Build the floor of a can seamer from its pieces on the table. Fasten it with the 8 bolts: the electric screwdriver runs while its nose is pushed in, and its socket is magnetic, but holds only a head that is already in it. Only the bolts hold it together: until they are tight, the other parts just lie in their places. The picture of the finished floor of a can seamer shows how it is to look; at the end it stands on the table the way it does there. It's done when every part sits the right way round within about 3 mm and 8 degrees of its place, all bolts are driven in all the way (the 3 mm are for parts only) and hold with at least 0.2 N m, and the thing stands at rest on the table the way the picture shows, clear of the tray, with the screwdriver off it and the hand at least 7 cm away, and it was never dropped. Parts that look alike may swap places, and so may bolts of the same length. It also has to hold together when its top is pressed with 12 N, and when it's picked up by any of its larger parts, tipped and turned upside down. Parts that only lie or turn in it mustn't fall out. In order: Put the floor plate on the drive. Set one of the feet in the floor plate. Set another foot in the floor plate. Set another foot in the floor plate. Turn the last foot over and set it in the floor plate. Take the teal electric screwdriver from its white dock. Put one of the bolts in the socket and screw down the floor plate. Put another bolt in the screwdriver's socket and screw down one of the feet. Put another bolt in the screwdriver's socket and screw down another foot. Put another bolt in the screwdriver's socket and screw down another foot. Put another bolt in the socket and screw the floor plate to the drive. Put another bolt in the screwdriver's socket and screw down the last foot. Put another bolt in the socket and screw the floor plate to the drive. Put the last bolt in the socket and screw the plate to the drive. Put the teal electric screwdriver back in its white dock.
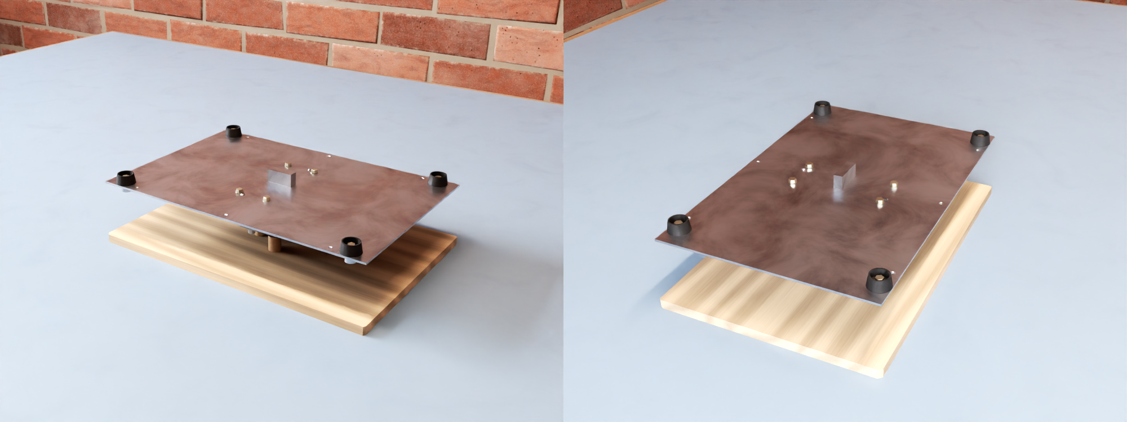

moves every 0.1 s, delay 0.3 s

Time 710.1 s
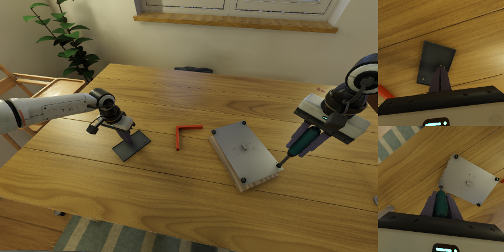C550 R581611314499600501438498579031e627534254 L428655352502600507406499533001e392556288

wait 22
L499500500
R500500500 L500493501
R500494500 L501483501
R500487500 L504475500499497500500
R499479500 L508472497499494500500
R496469500500498500500 L513475493500490500500
R490465500500496500500 L518483491500486500500e500488502
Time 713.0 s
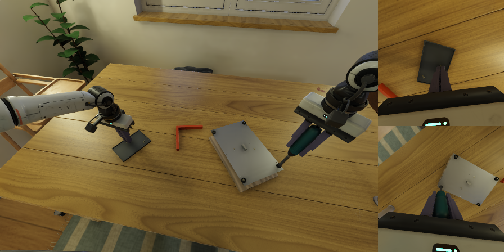C550 R581610314499600500438499579031e627533254 L428650352502600507405499532001e390553287

R475472502500490500500e490485514 L521491489500484500500
R460483503500484500500 L523495487499482500500
R452491503500482499500 L522498487497482500500
R451495502500481500500 L523500488496483499500
R452495502500481501500e476490529 L524501488494483499500
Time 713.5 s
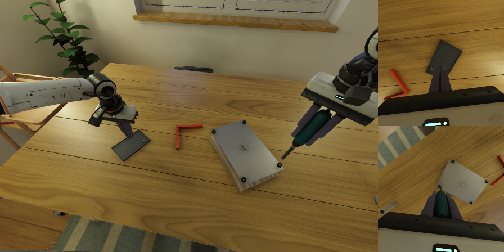C550 R575595314499600500433499574031e625528257 L435639348500600508401499512001e390547288

R451495501500481501500 L524500487492484498500
R451495502500481500500 L522499487491484498500
R452496504500481500500 L521499488490485497500
R452495503500481501500e467493524 L521499488490486496500
R452495501500481501500 L521500488490486495500
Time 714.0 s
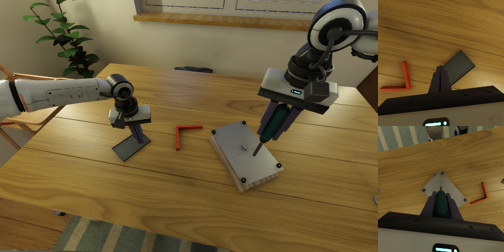C550 R546593315500600499409500542031e608522277 L449640340500600497403500476001e398548293

R452494501501481501500 L521500488489487494500
R453495502501481501500 L521500488488488493500
R455498502500482501500 L520499489489488493500
R459502502500484500500e464500513 L520498490489487493500
R472509501501489500500 L520497490489487492500
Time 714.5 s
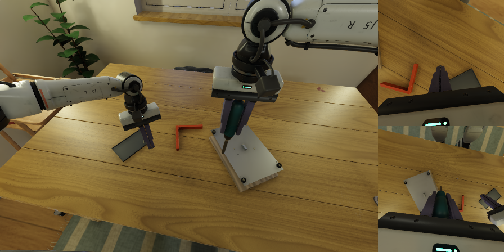C550 R523590317500600499401500510031e592520288 L459639334510597480411500454001e403551295

R486514500501495501500 L520498489490488491500
R496511500 L520498490491488490500
L521498491490488490500
R500499500500500500500 L520498492491488490500
L521498492492488489500
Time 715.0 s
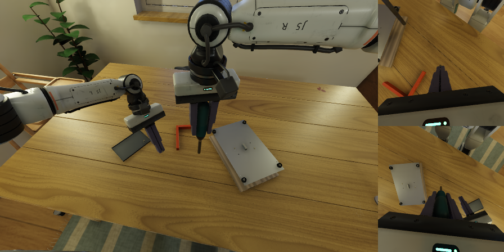C550 R505594317500600499401499486031e577521294 L472637327533587464426500432001e405558295

L521497492492487489500
L521497492492488489500
L521497493493488488500
L522497493494488488500
L521497493494487488500
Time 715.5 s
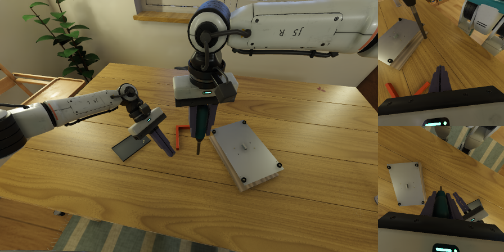C550 R505594317499600499401499486031e577521294 L482636323555574461442501418001e402564292

L520497493494487487500
L519497494495488487500e490515484
L519496495496488487500
L519495495497488487500
L518497495497488487500
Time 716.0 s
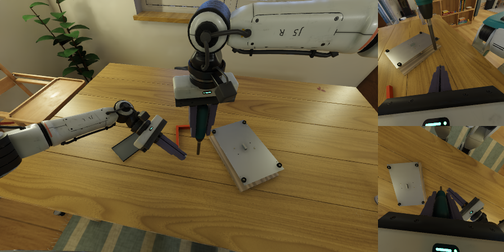C550 R505594317499600499401499486031e577521294 L494635319578554469463500407001e397573285

L514497497498490489500
L510497498499493492500
hold
L502500499500499499500
hold
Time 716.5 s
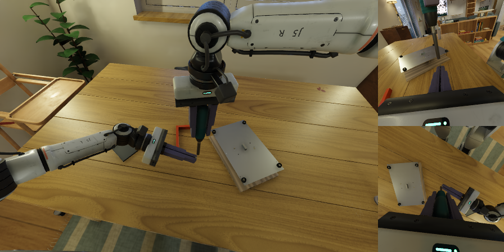C550 R505594317499600499401499486031e577521294 L504633317594532486485501401001e394584275

hold
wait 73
R500503499
R501509499
R501510500
R500506500
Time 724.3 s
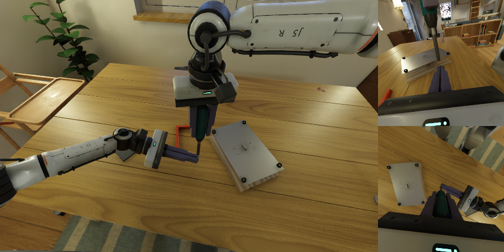C550 R505594317499600499401499486031e577522294 L505633317595530488487501401001e394584274

R500504500
R500504499
R500503500500510500500
R500501500500525500500
R500500500500533500500
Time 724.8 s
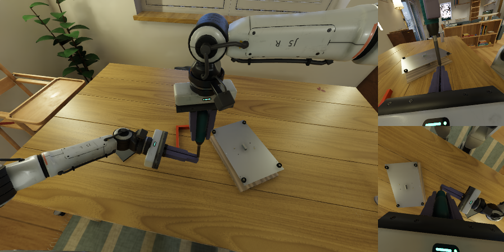C550 R505598317499600499401499486031e577524295 L505633317595530488487501401001e394584274

R500500500500534500500e498493499 L500498500
R499499500500534500500
R499499500500534500500
R500499500500534500500
R500499500500534500500
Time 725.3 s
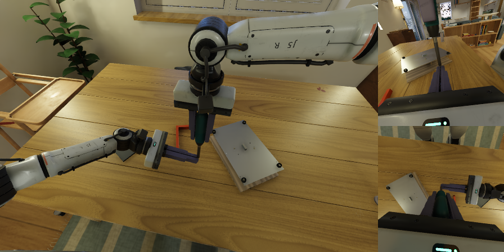C550 R505600317499600499406500535031e576522295 L505633317595530488487501401001e394584274

R500499500500535500500
R500499500501535500500
R500499500501534500500e499492498
R500499500500534500500
R500499500500535500500
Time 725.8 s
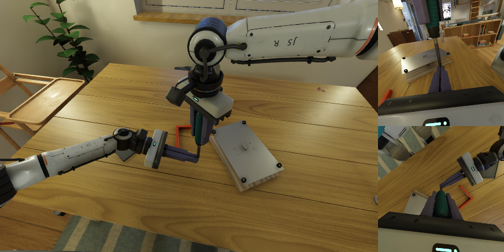C550 R505600317499600500447500585031e576520294 L505633317595530488487501401001e394584274

R500499500500535500500
R500499500500534500500e497491498
R500499500500534500500
R500498499500524500500
R500499499501510499500
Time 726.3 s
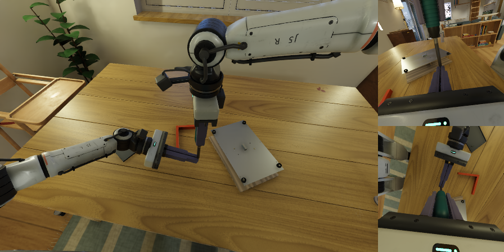C550 R505600317499600500503500600031e575517293 L505633317595530488487501401001e394584274

hold
R500499500
hold
hold
hold
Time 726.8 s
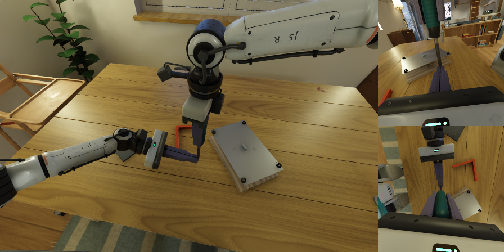C550 R505600317500600501537499593031e574515293 L505633317595530488487501401001e394584274

hold
hold
hold
hold
hold
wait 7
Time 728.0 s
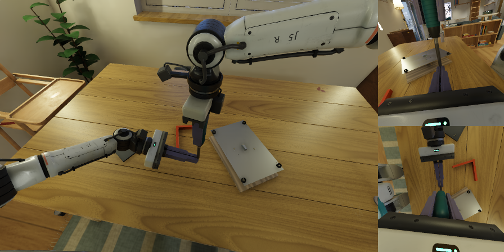C550 R505600317500600501537499593031e574515293 L505633317595530488487501401001e394584274

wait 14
R500499500500499500500
R500499500500495500500
R500500500500492500500
R501501500500491500500
R501501500500492500500
hold
R500500500500499499500 L500499500500500500514
L500499500500500500507
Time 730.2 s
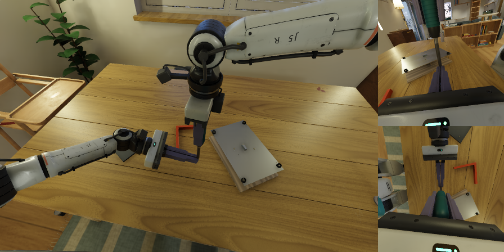C550 R505600317499600501528499596031e575516293 L505633317595530488487501401001e394584274

hold
hold
hold
R500499500
R500498500
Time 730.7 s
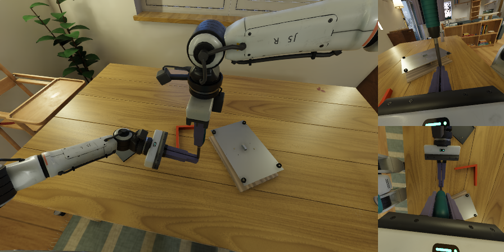C550 R505600317500600501524499597031e574516293 L505633317595530488487501401007e394584274

R500496500
R499492500
R499487500
R502484501500497500500
R510486503500492500500
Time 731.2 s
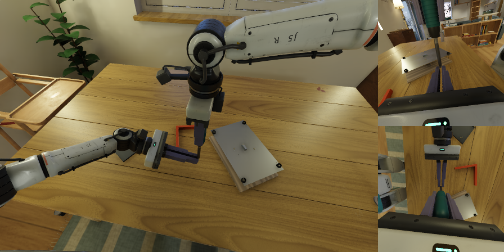C550 R505600317500600501524499597031e574516293 L505633317595530488487501401007e394584274

R518491505500488500500 L498501501500500501500
R523496505500485500500 L492501504500500505500
R524499505499483500500 L484502508501501509500
R524501506499483500500 L477503512502502514500
R525501506500483500500 L472504514503502517500
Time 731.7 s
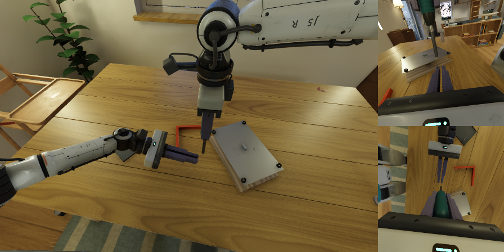C550 R512594319500600501508499600031e581514291 L503633317594533488487500401007e393583275

R525500506500483500500 L469504516503502519500
R525500505500482500500 L469504516503502519500
R525501506500482499500e517502491 L468503516503502519500
R525502506500483499500 L468503515503502519500e500472513
R525502506500483500500 L468503516503502519500
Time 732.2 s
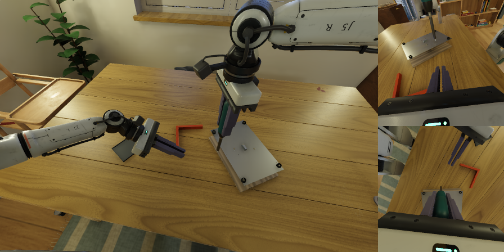C550 R524594322499600500478500598031e590517288 L490635324581558487484501401007e389572279

R527504505500483500500 L468503517503502519500
R528507506500484500500 L468504517503502520500
R526509506500487500500 L467503518504502520500
R520512506500492499500 L466501517504502519500
R513511505500496499500 L466500517504502519500
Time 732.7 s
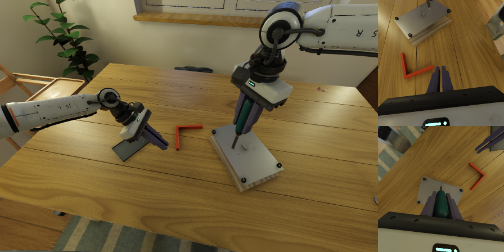C550 R540597326499600500445499583031e601521282 L471637334552585490480500402007e390556287

R506505502 L465501518504502519500
L465502518504502519500
R500499500 L466502517504502519500
L469504517504502518500
L471510516505501517500
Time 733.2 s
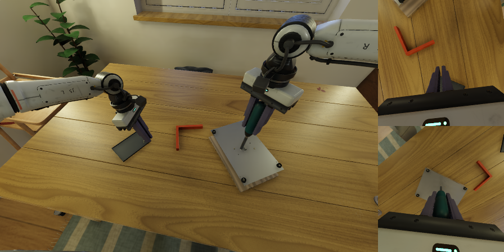C550 R546601327500600500438500579031e604524281 L453637343522597495477500403007e394549290

L477516513504501514500
L486521507502501508500e512504506
L494520502
L498510500501500501500
hold
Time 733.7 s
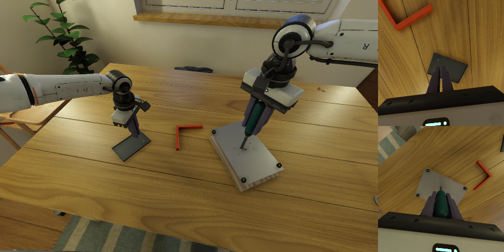C550 R546601328500600500438500579031e604524281 L439643352493600501474500403007e401546295

hold
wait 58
L500500500500500500509
R499504500 L503503500499500499500
R498511499 L508508499499499496500
R498514499 L511511499499497495500
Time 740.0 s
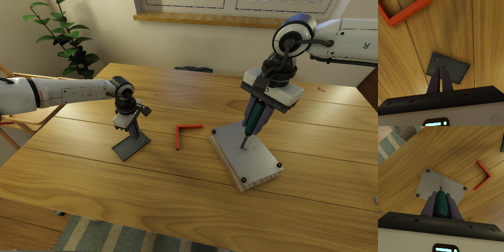C550 R546601327500600500439500579031e604524281 L438646352491600502474500403007e403548296

R499511499 L511512499499497495500
R500507499 L510510499499498496500
R500504499 L504508499
R500503499 L501505500500500499500
R500502499 L499505500500500499493
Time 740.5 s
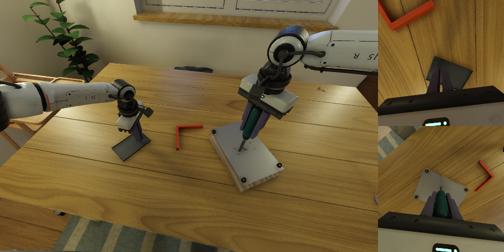C550 R545606327500600500438500579031e604526282 L442650351498600500477500403007e404551296

R500502500 L499504500
R500502500
R500503500
R500503500
hold
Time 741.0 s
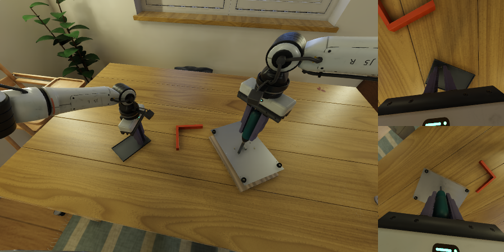C550 R545608327500600500439500579031e604527282 L443654351500600499478499402016e405553296

R500500500
L500497501
L499492502
L496492504
L491497507500500500497
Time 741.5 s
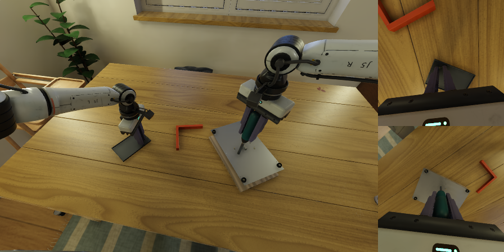C550 R545609327500600500439500579031e604528282 L443654351500600500478500402012e405553296

L492503507
L496507503500500500505
L499507500
L500503500
hold
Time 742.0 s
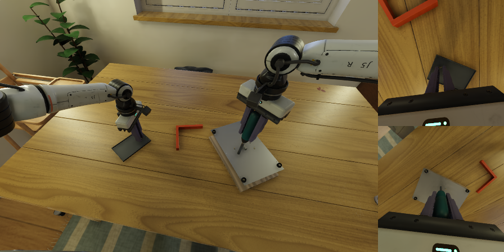C550 R545609327500600500438500579031e604528282 L440652354500600500478500402011e405553296

hold
hold
hold
hold
hold
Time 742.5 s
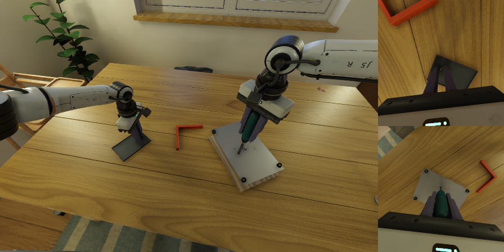C550 R545609327500600500439500579031e604528282 L440654354500600500478500402016e405554296

L500498500
L500494501500500500492
L500492500500496501500
L500493499500490501500
L499496498500485501500
L500498497500483501500
L500499497500482501500
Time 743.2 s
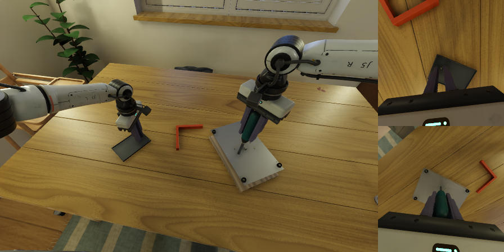C550 R545609327500600500439500579031e604528282 L440651354499600500482500402016e405552296

L500498498500482501500
L500497498500482501500
L501498498500482501500
L500498497500482501500
L500498497499482501500
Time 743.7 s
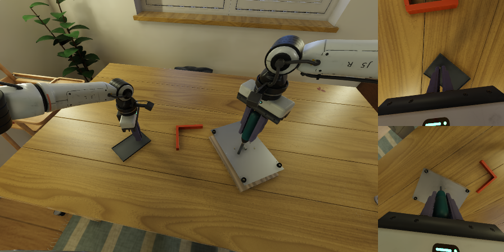C550 R545609327500600500439500579031e604528282 L440650353498600500512500401007e404551296

L500498497499482501500
L501499497500482500500
L500498497500482500500
L500498498499482501500
L501498498499482501500
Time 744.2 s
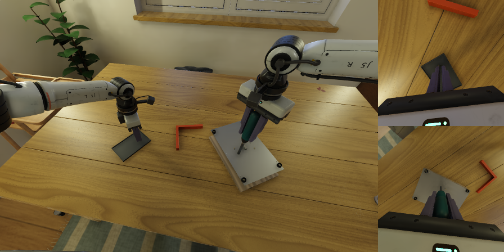C550 R545609327500600500439500579031e604528282 L440649351496600498545500411007e404550296

L501499498499482501500
L500498498499482501500
L501498497500483500500e501496501
L501498497500483500500
L500499497499482501500
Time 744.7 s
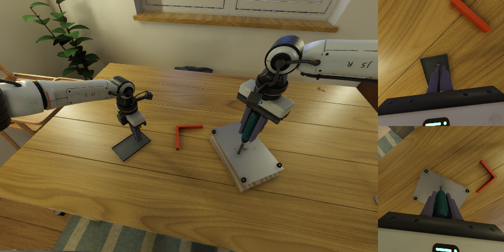C550 R545609327500600500438500579031e604528282 L440648350496600496573500431007e404550296

L500499497499482501500
L500498498499482500500
L500498498499483500500
L500499498499485500500
L501499498499490500500
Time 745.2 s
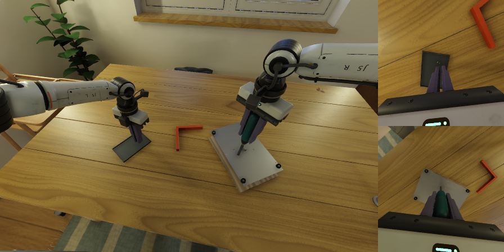C550 R545611327500600500439500579031e604528282 L441649348497600493591501459007e405550296

hold
hold
hold
hold
hold
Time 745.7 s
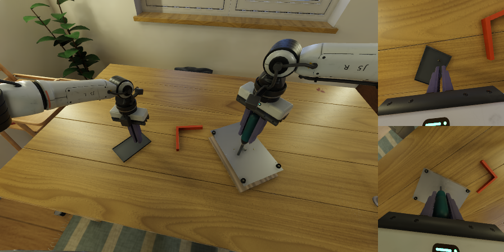C550 R545611327500600500439500579031e604528282 L441648348498600491598500481007e404550296

hold
hold
hold
hold
hold
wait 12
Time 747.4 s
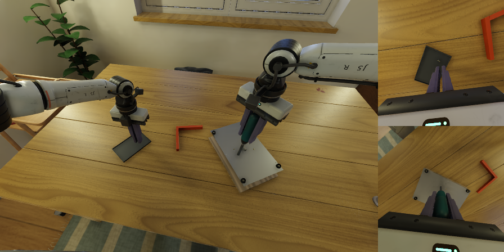C550 R545611327500600500439500579031e604528282 L441648348498600491598500480007e404550296

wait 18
L500501500500498500500
R500500501 L500503501501493500500
R500500502 L500506502501487500500
R499500501501500501500 L500507503500484500500
R498500500 L501507504501482500500
R499500499 L501507504501482500500
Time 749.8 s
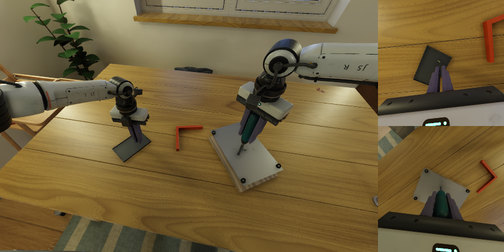C550 R545611327500600499439501579031e604528283 L441649348499600492599500488007e404551296

R500500498 L500508503501483500500
R501500499 L501508502501487500500
R501500500 L501507502500492500500
R501500501 L501507501500496500500
R500500502 L500507501500499500493
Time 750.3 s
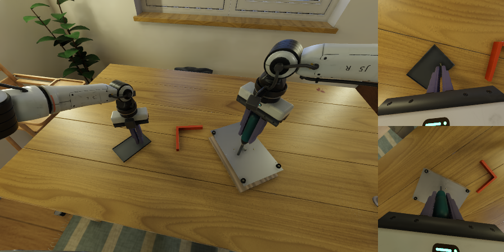C550 R545611327500600500439499579031e604528282 L442653350501600493598500520007e405553296

R499500502
R498500502
R498500501 L500502500
R499501499
hold
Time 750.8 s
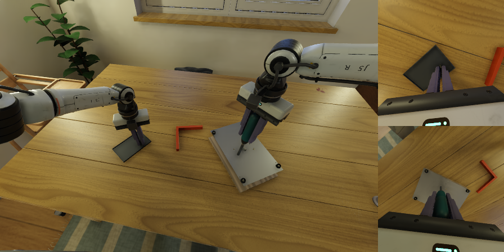C550 R545611327500600499439500579031e604529282 L442656350502600493597500525006e407555297

R500502500
R500503500
R500505500
R500506500
R500506500
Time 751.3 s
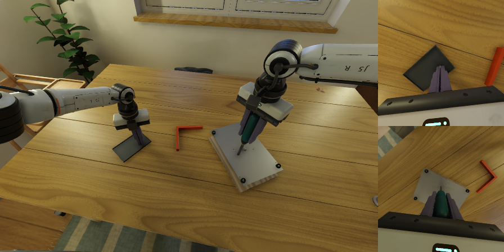C550 R545611327500600500438500579031e604529282 L442656351502600493597500525001e407555297

hold
hold
hold
R500505500
hold
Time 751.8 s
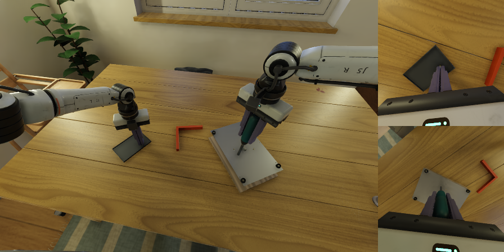C550 R546612327500600500438500579031e604529283 L442656351502600494597500525001e407555297

hold
hold
hold
R500505499
hold
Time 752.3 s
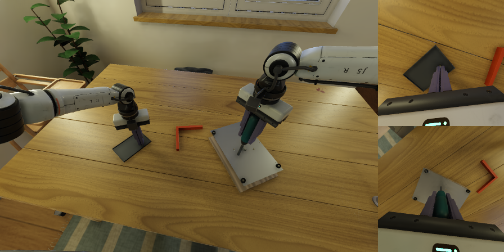C550 R545612327500600500438500579031e604529283 L442656351502600494597500525001e407555297

hold
hold
hold
R501505499
hold
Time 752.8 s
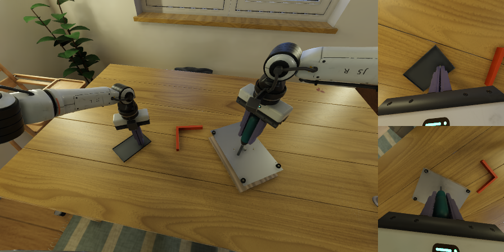C550 R546612327500600501439499579031e605529282 L442656351502600494597500525001e407555297

hold
R500505499
hold
hold
R501505499
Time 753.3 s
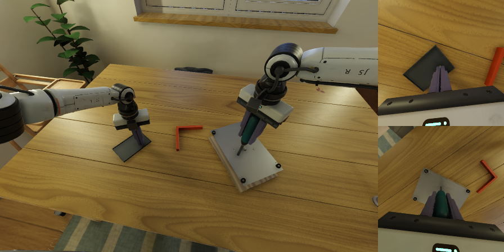C550 R546613327499600501439499579031e605529282 L442656351502600494597500525001e407555297

hold
hold
R500505499
hold
R501506499
